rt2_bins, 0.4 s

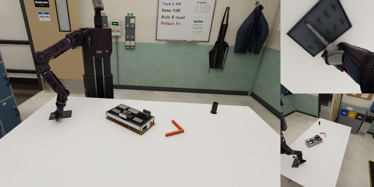R 307 -440 18, 3 -86 -51, 13 51 -85, 0, tips 31 54 86, 17 28 62, 5 27 62, -7 23 60, -17 23 59. Base. Camera 1461 -366 671, -81 43 -41, 46 89 2

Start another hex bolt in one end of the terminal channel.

0 129 129 128 135 124 131 255 128 127 129 127 128 128 128 128 128 128 128 128 128 128 128 128 128 128
